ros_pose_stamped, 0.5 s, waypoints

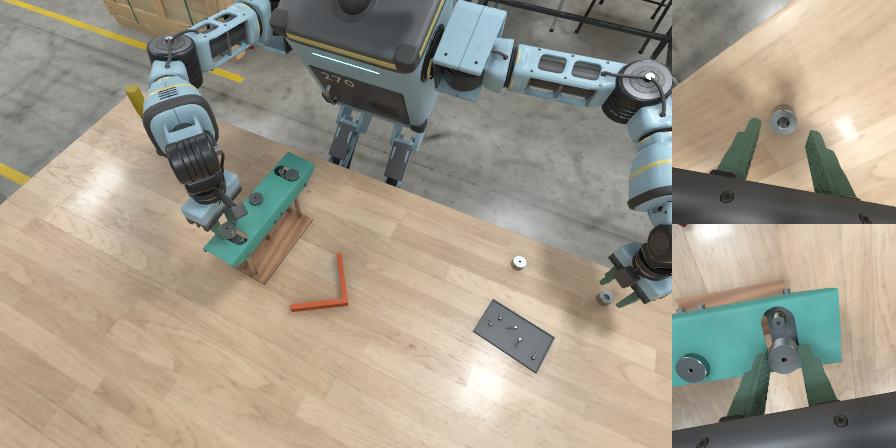R 613 -56 195, 0 0 -100, 100 -1 0, 30. L 307 732 52, 0 0 -100, 71 71 0, 46. Base. Camera 904 369 901, -47 -27 -84, -46 89 -2
right_pose: {position: {x: 0.6129, y: -0.0557, z: 0.1951}, orientation: {x: -0.709, y: -0.705, z: 0.000, w: 0.003}}
right_gripper: {position: 0.0299}
left_pose: {position: {x: 0.3067, y: 0.7319, z: 0.0516}, orientation: {x: 0.384, y: 0.923, z: 0.000, w: 0.001}}
left_gripper: {position: 0.0458}
base: {forward: 0.0000, left: 0.0000, turn_left: 0.000}

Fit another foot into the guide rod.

right_pose: {position: {x: 0.6132, y: -0.0566, z: 0.1908}, orientation: {x: -0.709, y: -0.705, z: 0.001, w: 0.002}}
right_gripper: {position: 0.0148}
left_pose: {position: {x: 0.3067, y: 0.7318, z: 0.0517}, orientation: {x: 0.384, y: 0.923, z: 0.000, w: 0.000}}
